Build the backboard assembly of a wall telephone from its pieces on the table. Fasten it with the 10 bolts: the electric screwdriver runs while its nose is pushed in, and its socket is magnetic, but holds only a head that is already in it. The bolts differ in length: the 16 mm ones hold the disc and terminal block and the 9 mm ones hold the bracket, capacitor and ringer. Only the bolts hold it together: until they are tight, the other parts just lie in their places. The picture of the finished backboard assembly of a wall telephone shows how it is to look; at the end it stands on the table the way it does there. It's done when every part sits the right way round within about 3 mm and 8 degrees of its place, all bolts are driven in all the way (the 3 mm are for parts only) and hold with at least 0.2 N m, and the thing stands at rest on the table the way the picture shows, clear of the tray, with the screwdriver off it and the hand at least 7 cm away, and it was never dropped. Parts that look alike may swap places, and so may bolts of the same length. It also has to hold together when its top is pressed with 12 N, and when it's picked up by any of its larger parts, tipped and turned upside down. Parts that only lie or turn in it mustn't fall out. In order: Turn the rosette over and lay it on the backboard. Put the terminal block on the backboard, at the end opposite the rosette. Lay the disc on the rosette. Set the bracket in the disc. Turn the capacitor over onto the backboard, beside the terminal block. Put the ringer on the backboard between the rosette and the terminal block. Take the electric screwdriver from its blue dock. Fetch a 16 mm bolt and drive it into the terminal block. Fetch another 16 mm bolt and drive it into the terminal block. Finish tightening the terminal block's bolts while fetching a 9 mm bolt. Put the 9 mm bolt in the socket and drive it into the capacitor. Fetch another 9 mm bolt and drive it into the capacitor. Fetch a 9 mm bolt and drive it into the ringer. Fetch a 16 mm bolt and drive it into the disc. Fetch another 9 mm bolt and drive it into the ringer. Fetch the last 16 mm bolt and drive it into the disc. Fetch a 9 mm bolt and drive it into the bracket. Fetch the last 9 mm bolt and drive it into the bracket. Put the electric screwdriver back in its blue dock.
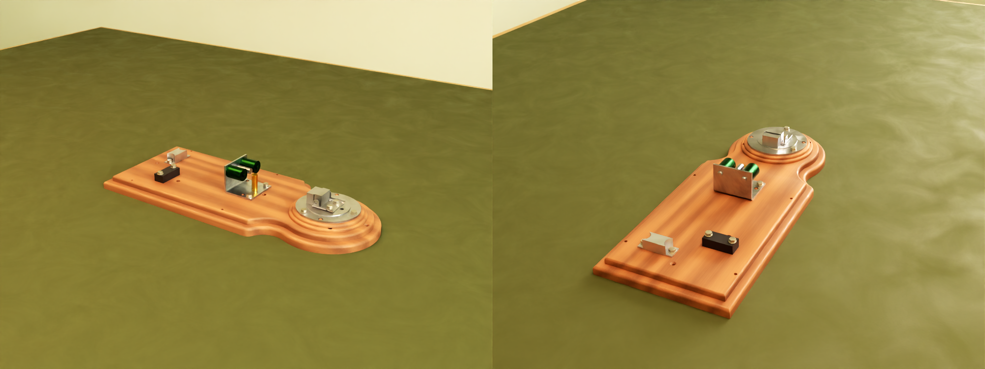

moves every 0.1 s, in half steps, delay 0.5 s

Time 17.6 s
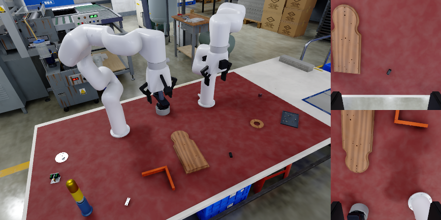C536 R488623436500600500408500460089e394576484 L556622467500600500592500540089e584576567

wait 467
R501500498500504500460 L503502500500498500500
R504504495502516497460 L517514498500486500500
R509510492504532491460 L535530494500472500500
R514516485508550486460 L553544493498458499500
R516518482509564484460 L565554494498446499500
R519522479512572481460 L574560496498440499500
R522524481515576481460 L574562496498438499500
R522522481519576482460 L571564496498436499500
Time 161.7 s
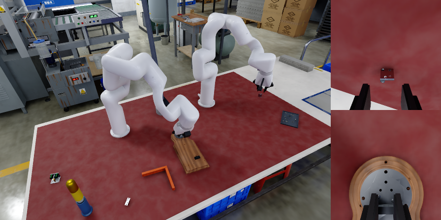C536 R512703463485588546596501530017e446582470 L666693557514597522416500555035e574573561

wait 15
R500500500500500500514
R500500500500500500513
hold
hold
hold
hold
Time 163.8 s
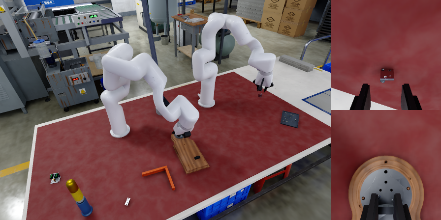C536 R512703463484587546595501530017e446582469 L666693557514597522416500555035e574573561

hold
hold
hold
hold
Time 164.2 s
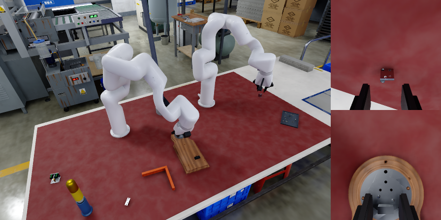C536 R512703463484587546595501530030e446582469 L666693557514597522416500555035e574573561

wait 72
L502510504
L504530511497502500500
L505546516
L507550518498502499500
L507546513
L504536511500502500500
L504524505
hold
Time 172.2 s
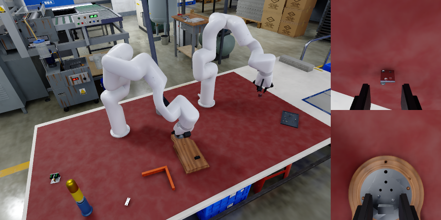C536 R512703463484587546595501530030e446582469 L666698559514597520417500555035e579574555

L500502500501500498476
hold
hold
hold
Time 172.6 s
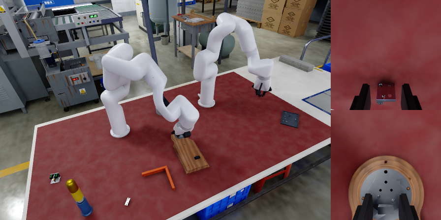C536 R512703463484587546595501530030e446582469 L668706562514597520417500556035e587576545

hold
hold
hold
hold
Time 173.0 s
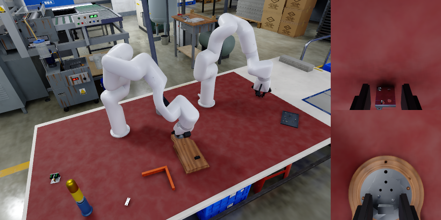C536 R512703463484587546595501530030e446582469 L668707562515597521417501556030e587576544

hold
hold
hold
hold
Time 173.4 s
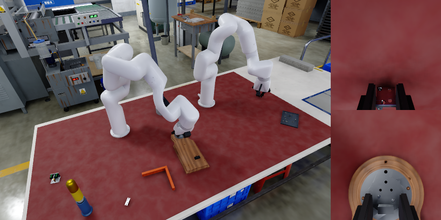C536 R512703463484587546596501530030e446582469 L668707562515597521417501556022e587576544

hold
Le501498516
hold
L500500500
L501500498497500500500
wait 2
